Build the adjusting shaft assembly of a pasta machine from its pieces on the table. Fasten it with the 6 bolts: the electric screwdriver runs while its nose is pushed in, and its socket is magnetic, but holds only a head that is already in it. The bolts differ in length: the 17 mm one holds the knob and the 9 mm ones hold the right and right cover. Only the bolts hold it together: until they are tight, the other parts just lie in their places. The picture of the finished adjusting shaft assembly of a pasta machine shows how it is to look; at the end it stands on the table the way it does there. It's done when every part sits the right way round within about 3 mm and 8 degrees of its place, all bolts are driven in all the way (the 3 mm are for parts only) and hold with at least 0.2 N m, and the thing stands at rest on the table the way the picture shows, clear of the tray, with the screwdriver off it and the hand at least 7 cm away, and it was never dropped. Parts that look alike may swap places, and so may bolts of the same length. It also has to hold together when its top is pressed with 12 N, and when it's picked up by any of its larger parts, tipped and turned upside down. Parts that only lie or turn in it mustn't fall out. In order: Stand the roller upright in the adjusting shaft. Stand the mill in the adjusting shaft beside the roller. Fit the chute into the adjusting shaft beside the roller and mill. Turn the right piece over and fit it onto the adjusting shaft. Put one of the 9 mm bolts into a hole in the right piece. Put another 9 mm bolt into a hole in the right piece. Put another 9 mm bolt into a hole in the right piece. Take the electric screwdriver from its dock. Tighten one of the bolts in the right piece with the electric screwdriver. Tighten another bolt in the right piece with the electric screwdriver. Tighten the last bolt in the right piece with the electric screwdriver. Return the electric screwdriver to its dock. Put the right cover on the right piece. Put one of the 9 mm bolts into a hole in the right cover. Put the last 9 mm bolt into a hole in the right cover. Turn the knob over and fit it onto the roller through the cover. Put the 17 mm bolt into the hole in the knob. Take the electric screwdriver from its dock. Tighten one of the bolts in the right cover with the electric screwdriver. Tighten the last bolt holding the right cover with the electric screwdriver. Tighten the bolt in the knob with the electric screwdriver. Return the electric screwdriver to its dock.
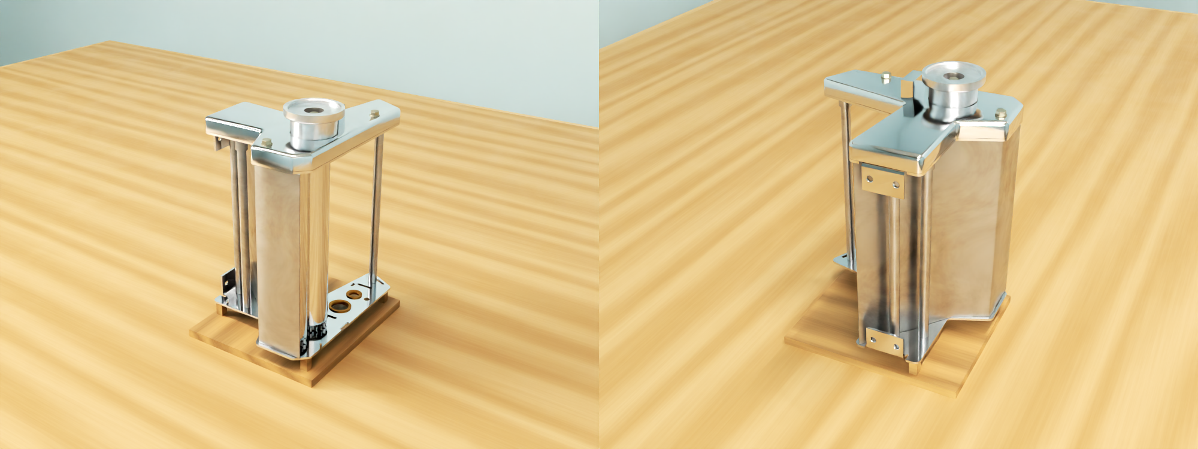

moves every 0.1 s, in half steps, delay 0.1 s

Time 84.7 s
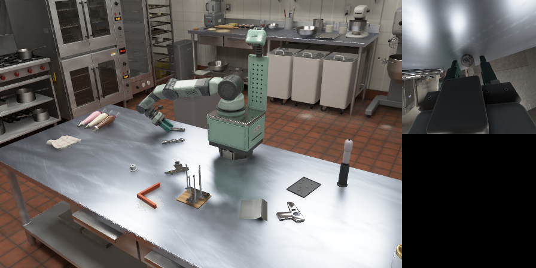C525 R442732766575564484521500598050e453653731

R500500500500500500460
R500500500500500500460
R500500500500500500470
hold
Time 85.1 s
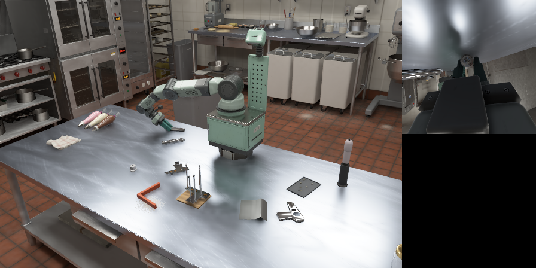C525 R442732766575564484521500598024e453653732

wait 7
R500498500
R500488500
R500476500499500502500
R499462502499496506500
R499454502498494512500
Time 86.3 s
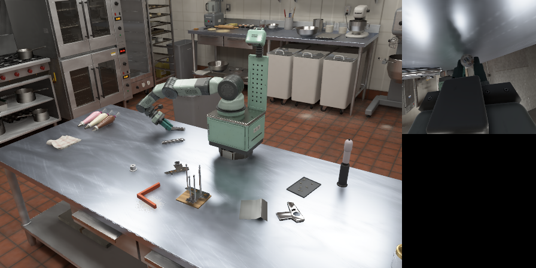C525 R442730766574565484521500598024e452649731

R499452502495492520500
R503456499494488527500
R504462498493486528500
R505466499492486530500
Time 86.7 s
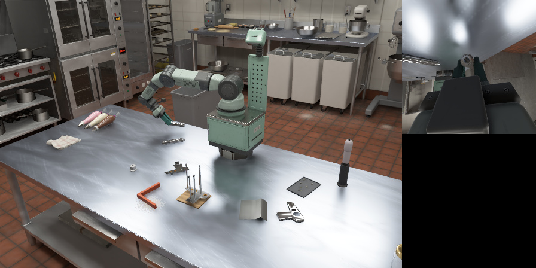C525 R442721767564575486514506599024e451628727

R507468500494486531500
R509468501494486531500
R508470498492486530500
R510468499491486532500
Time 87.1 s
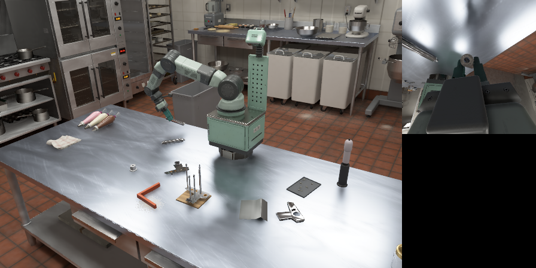C525 R444714766546588488501513599024e456608727

R511470497491486532500
R511472497492486530500
R511474497494486531500e548444516
R513474498494488531500
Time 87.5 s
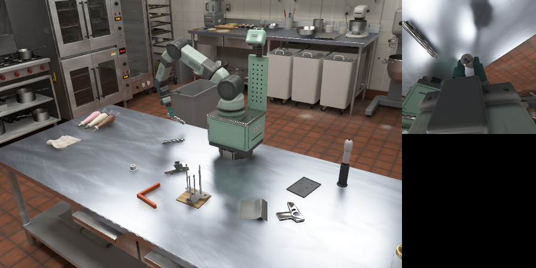C525 R446708766524596486486518597024e466592730

R514474496491486532500
R514476496491486532500
R514480496493486533500
R514482496493486533500
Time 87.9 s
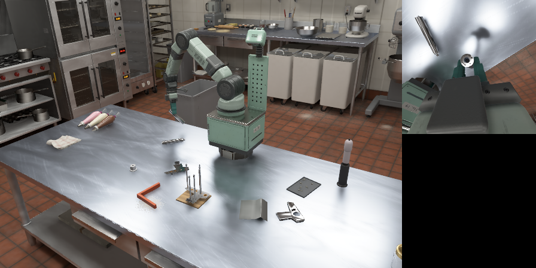C525 R449703765501598482471518594024e480582736

R512484495493486533500
R511488497493486533500
R509492496491486532500
R509494496491486532500
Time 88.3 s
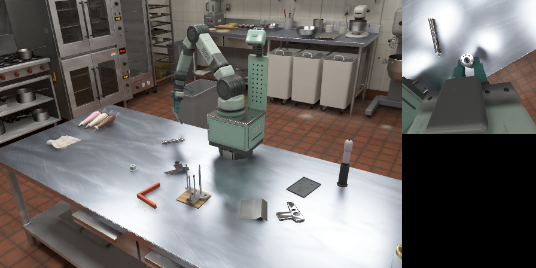C525 R451701764479595476458513590024e495577745

R507500495493484533500
R507504495493484533500
R505508496492486530500
R504514498494490527500
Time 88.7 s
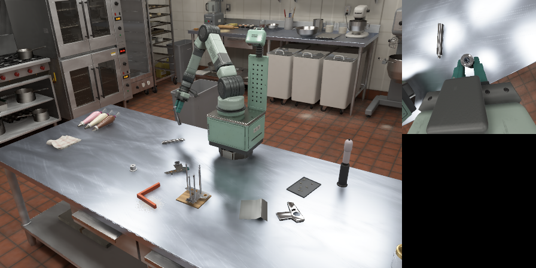C525 R453701763460586467445506583024e511581757

R501522498495492520500
R501528498497494514500
R501530498
R502530501
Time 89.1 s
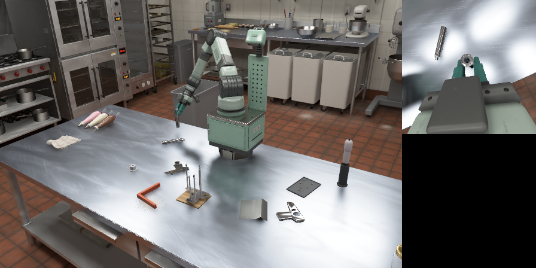C525 R453705762450577461439500579024e520590767

R500522500
R500514500
hold
hold
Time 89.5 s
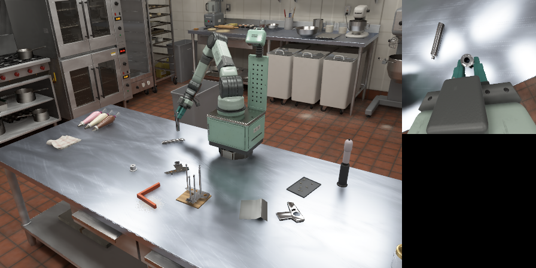C525 R453711763449577461439500579024e521595770

hold
hold
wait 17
R499502502
R499504502
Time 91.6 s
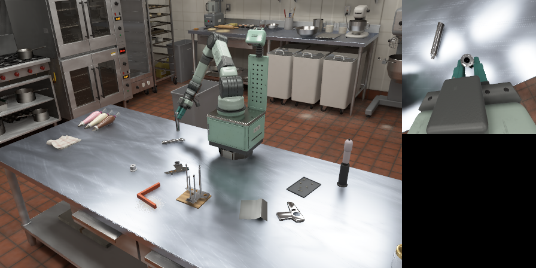C525 R453711763449577461439500579024e521595770

R500506500
R502506501
R502506501
R500498500
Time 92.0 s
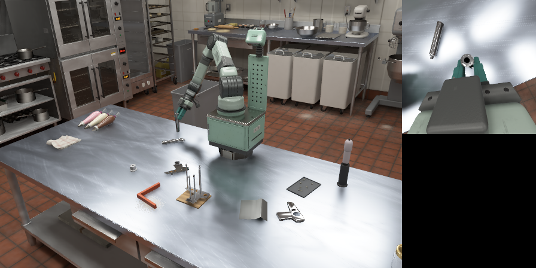C525 R453712763449577461439500579024e521596771

R500498500
hold
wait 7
R500500500500500500522
hold
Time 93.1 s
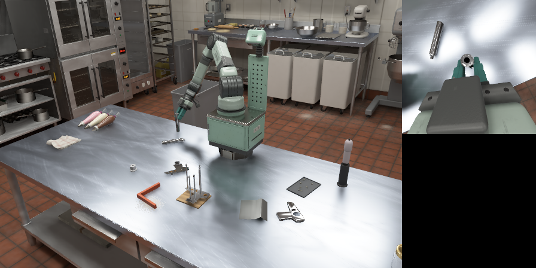C525 R453712763449577461439500579024e520596771

hold
hold
hold
hold
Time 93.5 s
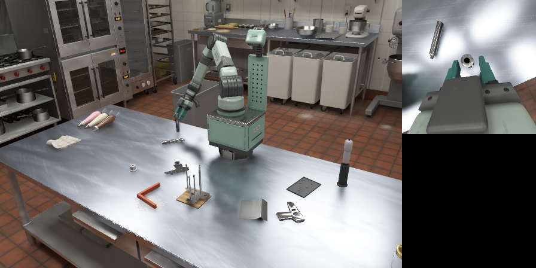C525 R453712763449577461439500579046e520596770

hold
R503498502
R505494503
R504490505502500497500
R504488505506500490500
R503486502512500484500
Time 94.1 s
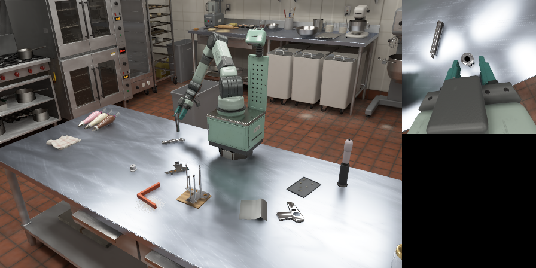C525 R454711763450578462439500579046e520595770

R500486500516500479500
R498486499519500474500
R497486498522500469500
R497486498522500469500
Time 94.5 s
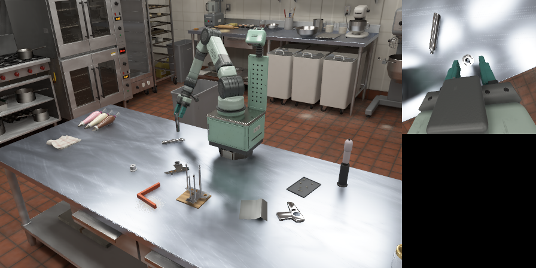C525 R454708763463588471439500579046e509585760

R495484497524500470500
R497486498523500472500
R497486498521500471500
R498486499519500474500
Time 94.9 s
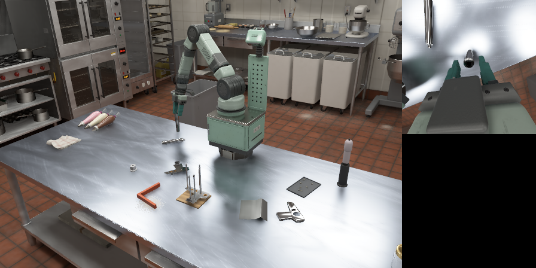C525 R454705763483598487439500579046e492576742

R498486499516500479500
R498490499511500485500
R498496499507500492500
R500500500
